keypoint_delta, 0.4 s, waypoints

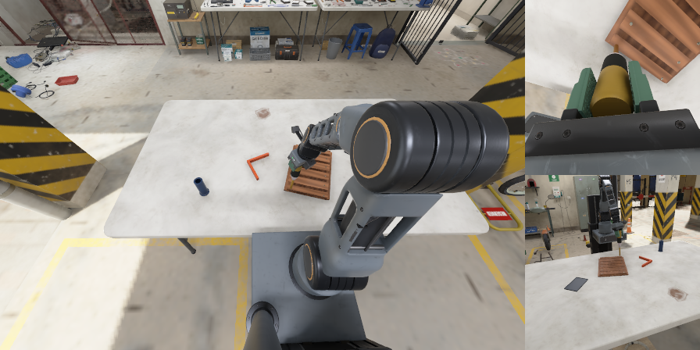R 138 556 420, -13 97 23, 87 0 50, 37. Base. Camera 773, 0 83 55, 100 0 0

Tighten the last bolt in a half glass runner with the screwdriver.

R499505500510500505494499495
